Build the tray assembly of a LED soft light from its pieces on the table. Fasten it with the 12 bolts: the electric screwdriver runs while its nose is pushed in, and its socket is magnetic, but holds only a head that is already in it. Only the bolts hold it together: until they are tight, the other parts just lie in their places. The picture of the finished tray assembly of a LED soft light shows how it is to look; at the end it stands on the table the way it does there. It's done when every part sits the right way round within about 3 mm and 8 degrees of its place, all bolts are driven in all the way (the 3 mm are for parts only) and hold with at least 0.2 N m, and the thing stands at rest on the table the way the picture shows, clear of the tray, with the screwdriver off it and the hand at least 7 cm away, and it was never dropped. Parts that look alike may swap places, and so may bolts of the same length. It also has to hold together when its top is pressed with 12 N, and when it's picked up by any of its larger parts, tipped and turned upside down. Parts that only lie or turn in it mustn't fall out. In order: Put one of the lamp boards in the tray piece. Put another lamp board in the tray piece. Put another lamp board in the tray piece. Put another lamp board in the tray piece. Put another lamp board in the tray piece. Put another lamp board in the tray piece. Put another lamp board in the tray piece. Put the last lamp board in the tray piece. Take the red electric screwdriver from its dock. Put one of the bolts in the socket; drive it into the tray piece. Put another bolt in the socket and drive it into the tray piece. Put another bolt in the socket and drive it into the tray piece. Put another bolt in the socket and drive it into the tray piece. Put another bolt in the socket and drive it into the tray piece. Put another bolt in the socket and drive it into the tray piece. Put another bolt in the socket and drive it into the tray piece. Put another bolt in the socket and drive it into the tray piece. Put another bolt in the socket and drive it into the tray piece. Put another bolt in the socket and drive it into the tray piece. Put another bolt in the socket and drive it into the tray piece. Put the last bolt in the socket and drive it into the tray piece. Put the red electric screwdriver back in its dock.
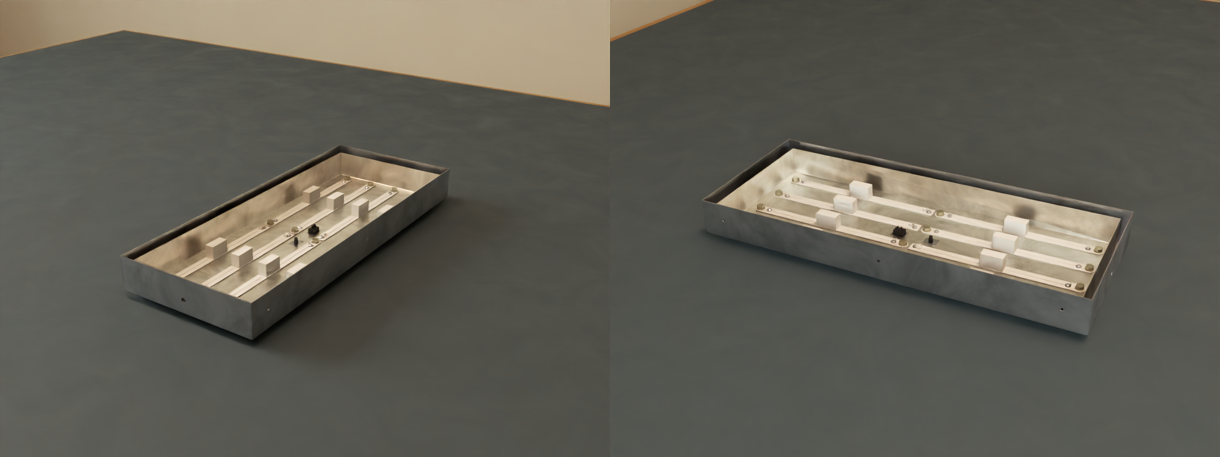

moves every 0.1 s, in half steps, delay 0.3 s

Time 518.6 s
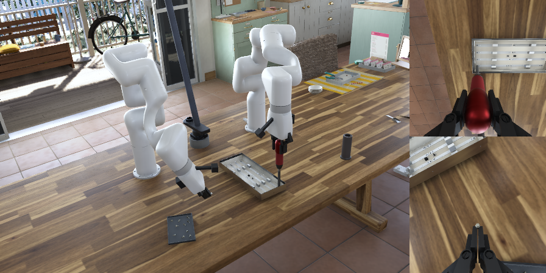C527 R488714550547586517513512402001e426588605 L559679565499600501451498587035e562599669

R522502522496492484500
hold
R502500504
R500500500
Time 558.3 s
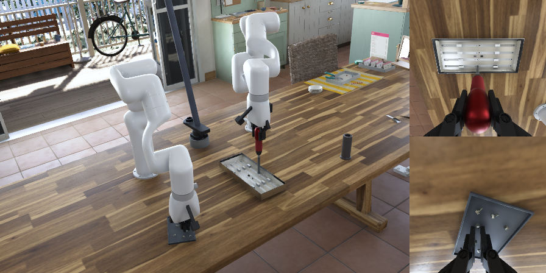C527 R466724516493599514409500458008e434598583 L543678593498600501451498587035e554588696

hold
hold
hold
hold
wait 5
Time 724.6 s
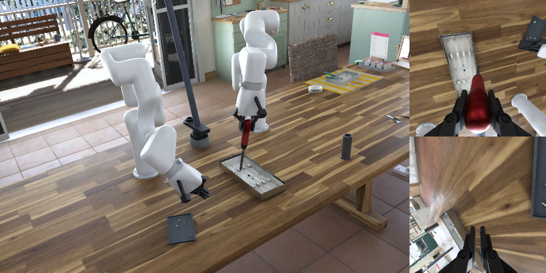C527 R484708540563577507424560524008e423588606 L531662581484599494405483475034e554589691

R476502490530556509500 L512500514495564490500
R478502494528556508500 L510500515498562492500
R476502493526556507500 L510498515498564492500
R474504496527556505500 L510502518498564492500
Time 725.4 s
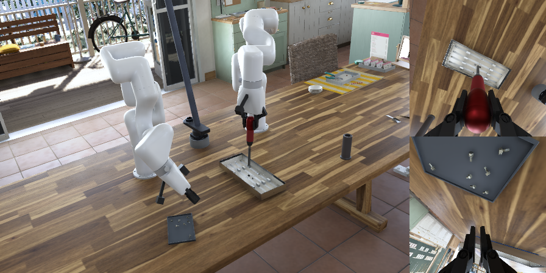C527 R474709536555583493473525593008e422587611 L535663588495600498424497566034e553588695

R477502488523556497500 L504538505499520497500
R481508489520550498500 L502542504501510498500
R489514487518544497500 L499540502500504500500
R499520490514534497500 L498530499
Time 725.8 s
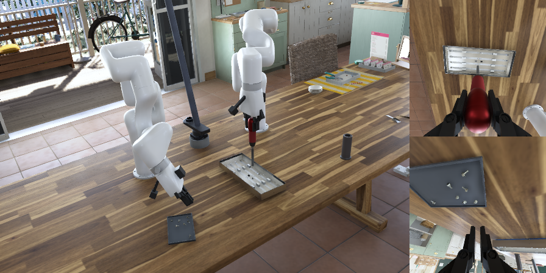C527 R468710534550586486515507599008e421587613 L537667590498600499448500585034e553588695

R504518489508522498500 L498516499
R507518492504512500500 L498506499
R506514494
R505510499
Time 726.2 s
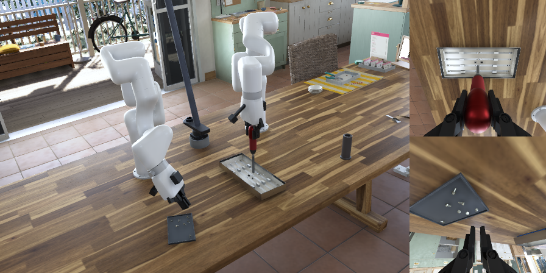C527 R467713531547586482544495590008e423588608 L537675590499600499451500587034e553588693

hold
hold
hold
hold
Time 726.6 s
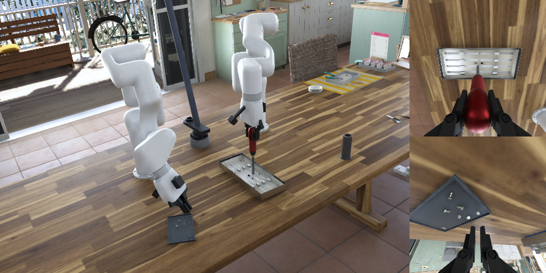C527 R468716530546587482547494588008e424588605 L537676590499600499451500587034e553589693

hold
hold
hold
hold
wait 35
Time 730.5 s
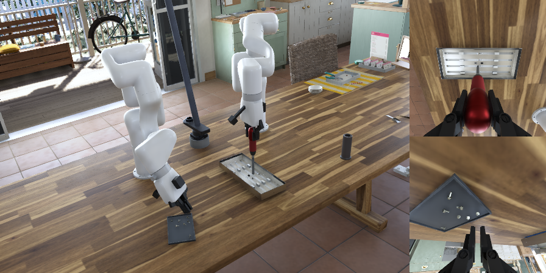C527 R468716530546587481547494588008e424588606 L537676590499600499451500587034e553589693

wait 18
R500500500500500500505
R499506502498498499500 L502500501
R498514503495494501500 L503500502
R497524505493490503497
R500528504493488503500 L502498501
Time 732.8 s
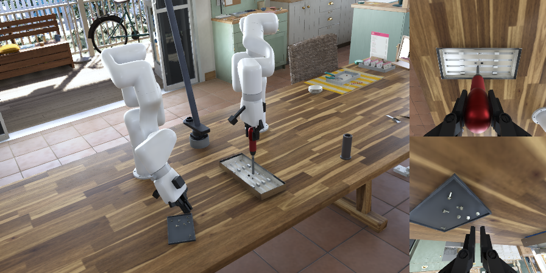C527 R468716530546587481546494588012e424588605 L537676590499600499451500587034e553588693

R501524503 L502502501
R503516499497498501500 L500504500
R503510499 L500504500
R501506498 L500504500
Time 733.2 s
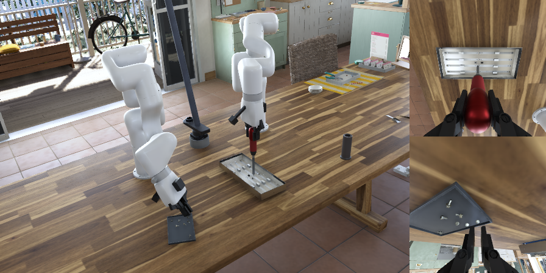C527 R467721531546587481540499592010e425590600 L537676590499600499451500587034e554588693

R501502498 L500504500
R502502501 L500504500
L500502500
L500502500
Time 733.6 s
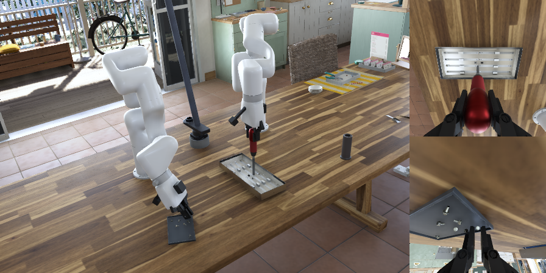C527 R468723531546586480540500592010e426590598 L537678590499600499451500587034e554589693

hold
R500502500
hold
R500502500500500500495
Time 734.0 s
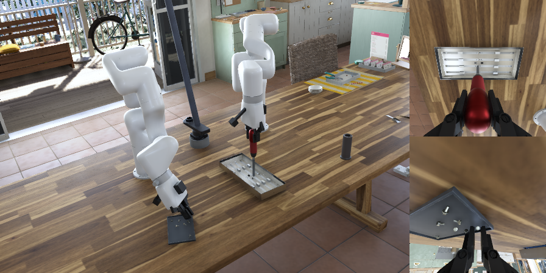C527 R468723531546586480540500592010e426590598 L537679590499600499451500587034e554589693

hold
hold
hold
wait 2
R500500500
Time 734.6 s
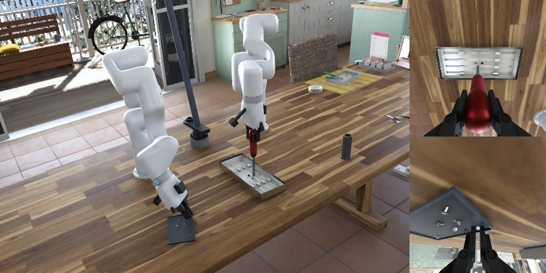C527 R468723531546586480540500592006e426590598 L537679590499600499451500587034e554589693

R500496500
R500492500
R499486497
R498486499
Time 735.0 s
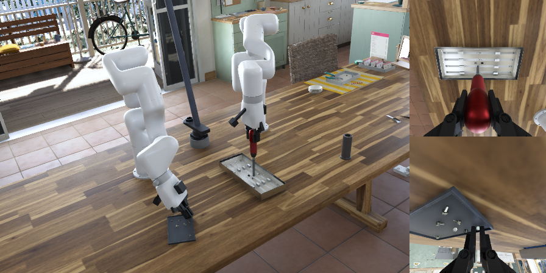C527 R468723531546587480540500592006e426590599 L537679590499600499451500587034e554589693

hold
hold
hold
hold
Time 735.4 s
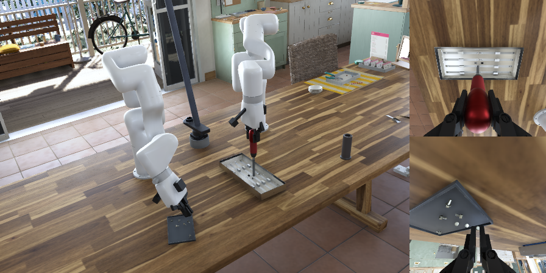C527 R468720531546586480540500592006e425589601 L537679590499600499451500587034e554589693

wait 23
R499498495500496500500
R497498486500490500500 L498500499
R490500473502484501500 L498502499
R486500461502474501500 L497502498
R481500454500470500500 L500502500
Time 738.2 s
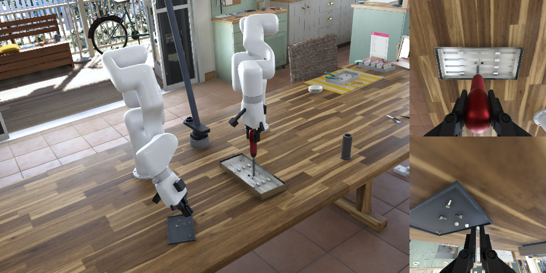C527 R468720530546586481538500592006e425590600 L537679590499600499451500587034e554589693

R479502453500468500500 L501502503
R482504461500472500500 L504502505
R484504469498480499500 L506502506
R491510483501488498500 L504502505
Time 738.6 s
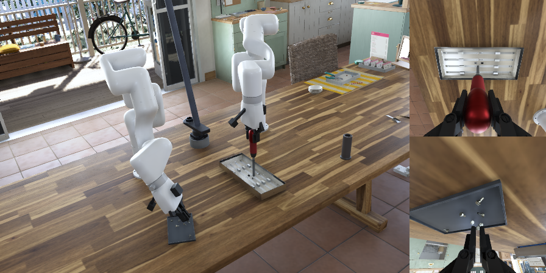C527 R465720523548587489523500597006e424591595 L537679590499600500451500587034e554589692

R496510491501494498500 L498502503
R501508498 L495502501
R502504501500500500504 L493502500
R502500501
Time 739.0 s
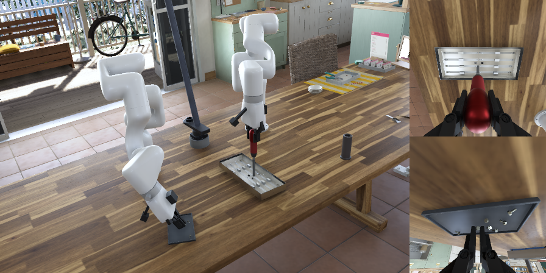C527 R462722516550587497506499600006e423594588 L538679591498600498451501587034e554588694

L501502498
L504502498
L507502497
R502500501500502504500
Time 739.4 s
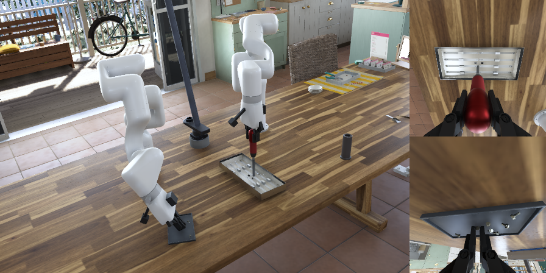C527 R462723516550587498506499600010e424594587 L537679591499600498451501587034e553588693

R503502499502504513500 L502502501
R505502499503506523500 L499502502
R507502497505510531500 L498502503
R510504499505512534500
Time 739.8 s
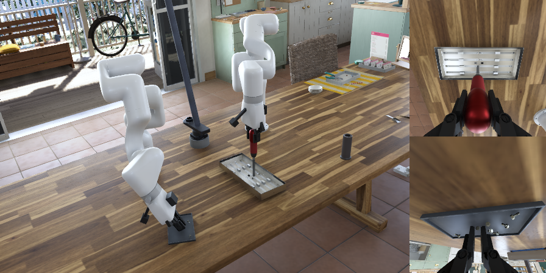C527 R462723516549587497506500600010e424594588 L538679590498600499451500587034e554589693

R511504497503512534500
R508504498501510529500
R505504499500506519500
R501502498
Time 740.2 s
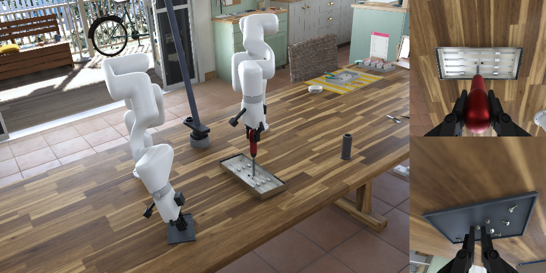C527 R464723516527596498514498599010e430594590 L537679591499600499451501587034e553588694

R502502501
R500504500
R502504501500500500500
hold
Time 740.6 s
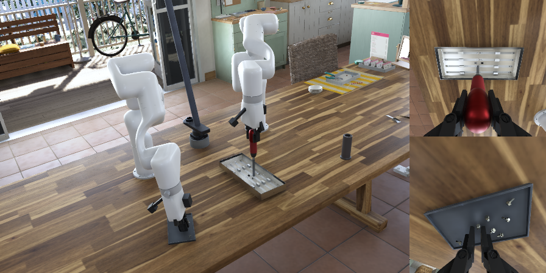C527 R464724515515599497518500598010e432594590 L537679591499600498451501587034e554588694

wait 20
L500504500
L500508500
hold
L501508503
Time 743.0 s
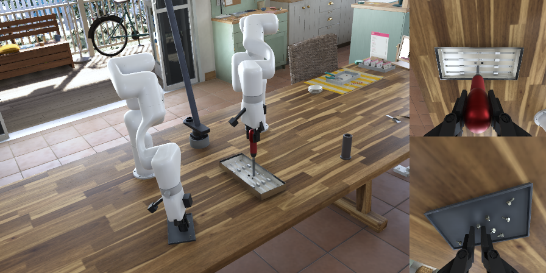C527 R465724515515599497518500598010e432594590 L537679591499600499451501587034e554588693

L501510503
hold
hold
L501508503
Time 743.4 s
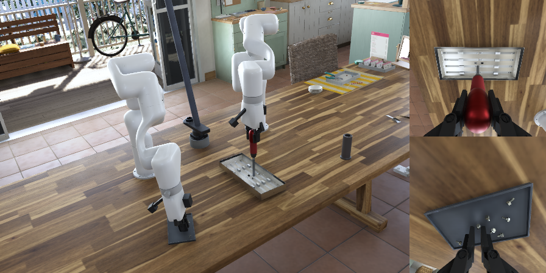C527 R465724515515599497518500598010e432594590 L537679591499600498451501587034e554588693

hold
hold
hold
hold
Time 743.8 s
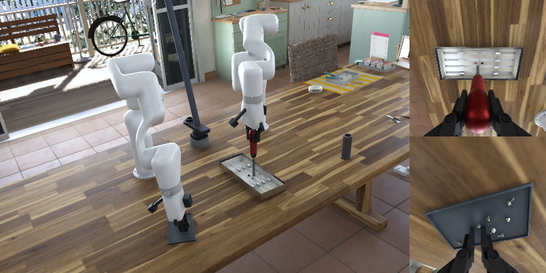C527 R465724515515599497518500598010e432594590 L537679591498600498451501587034e554588693

hold
L502508501
hold
hold
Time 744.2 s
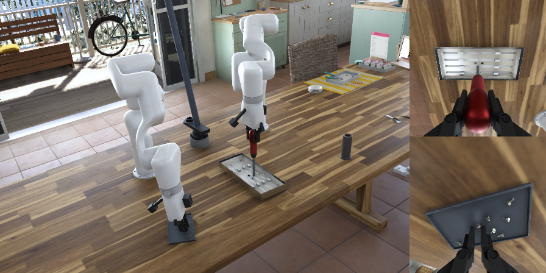C527 R465724515515599497518500598010e432594590 L537679591498600498451501587034e554588694

hold
hold
hold
hold
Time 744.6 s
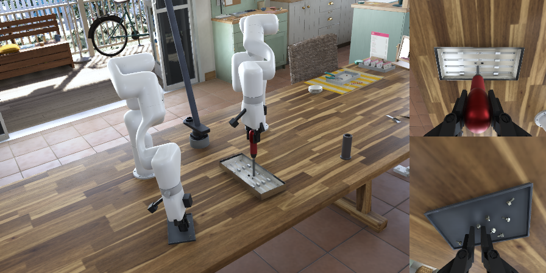C527 R465724515515599497518500598010e432594590 L537679591498600498451500587034e554588693

L499508502
hold
hold
L502508501
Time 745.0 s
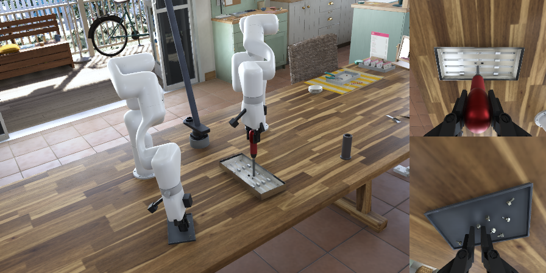C527 R465724515515599497518500598010e432594590 L537680591498600498451500587034e554588693

hold
hold
hold
hold
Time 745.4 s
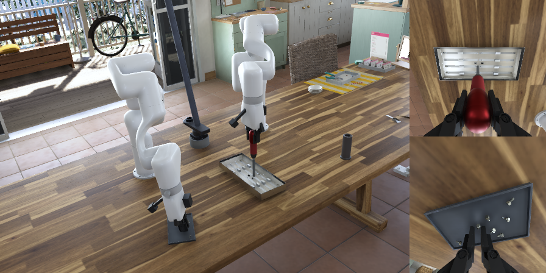C527 R465724515515599497518500598010e432594590 L537680591498600498451500587034e554588693

L501508503
hold
hold
hold
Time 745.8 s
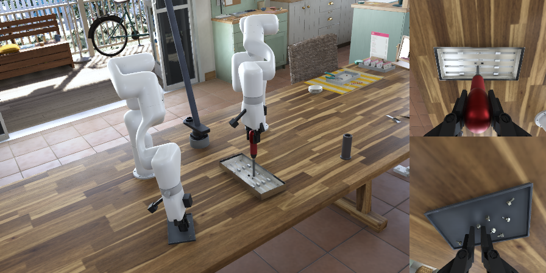C527 R465724515515599497518500598010e432594590 L537680591498600498451500587034e554588693

L500508500
hold
hold
hold
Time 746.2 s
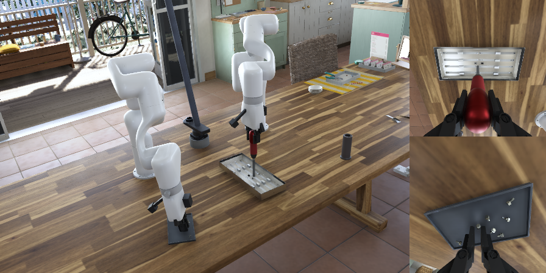C527 R465724515515599497518500598010e432594590 L537680591498600498451501587034e554588693

hold
hold
hold
hold
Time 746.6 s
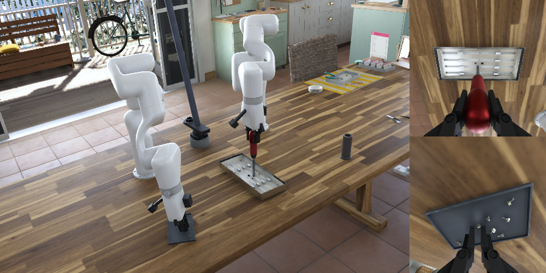C527 R465724515515599497518500598010e432594590 L537680591498600499451500587034e554589693

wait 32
L501504503
R502502501500500500490 L501500503
L498498508499500497500
L493498515494500494500
R501498498 L487500525487500490500
R500492500 L484502535482500487500
R502482501501496498500 L479506543476500486500
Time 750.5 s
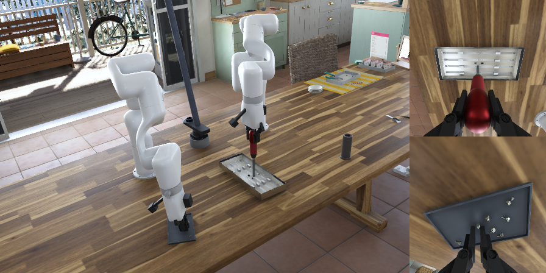C527 R465724516515599497518500598003e432594590 L537679591499600497450502587034e553588694

R502476504499490497500 L474508547475500483500e482500576
R505474508498482496500 L475510546475500483500
R508476514498470496500 L479512539479500485500
R512478519494458494500 L485504528486500492500
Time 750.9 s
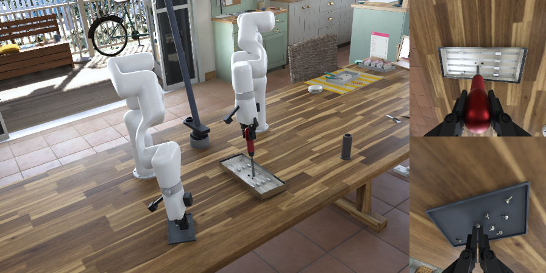C527 R465721515516599498516500599002e431593592 L533680600509597479452523585034e550587712

R517484526493450491500 L490494517496500495500
R516490531492446490500 L492480514499498497500
R517492534490442489500 L487462513
R515490533487442490500 L489456514
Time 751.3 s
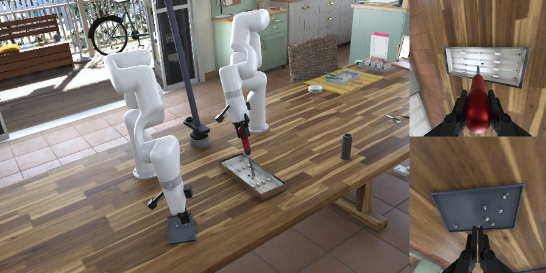C527 R467717518519598498495503600001e429592595 L529682607517592464455540580034e548588721

R516488535486440489500 L492458514
R514486534486442489500 L495472509
R515486537486442489500 L496484502
R518486536484444488500
